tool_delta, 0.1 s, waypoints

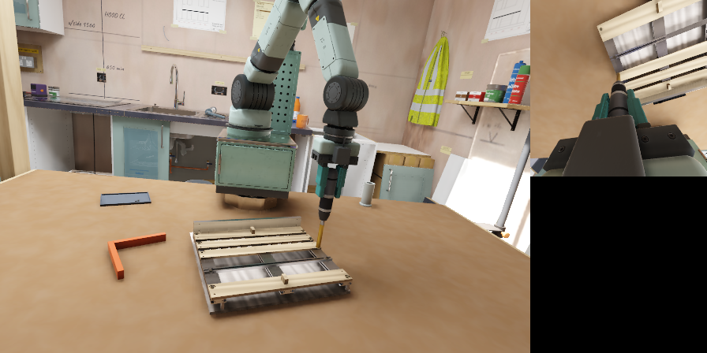R 174 216 689, 0 100 0, -98 0 -17, 31. Camera 1160, 3 27 96, 99 -11 0

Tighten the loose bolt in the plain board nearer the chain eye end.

R501500493500500501469
